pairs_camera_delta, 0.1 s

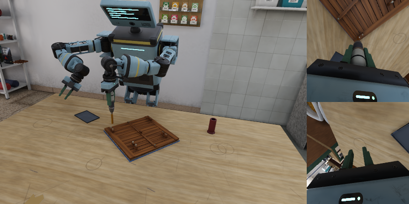R -580 -39 1268, -58 81 0, 78 55 30, 28. L -229 -1 1067, -4 91 41, -26 39 -88, 31. Base. Camera 646, 4 -91 -41

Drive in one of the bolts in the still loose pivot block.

R: position x=+0 y=+0 z=+0 | L: position x=-4 y=+6 z=-3 rotation rx=-0.3 ry=+0.0 rz=+0.1 grip=-31
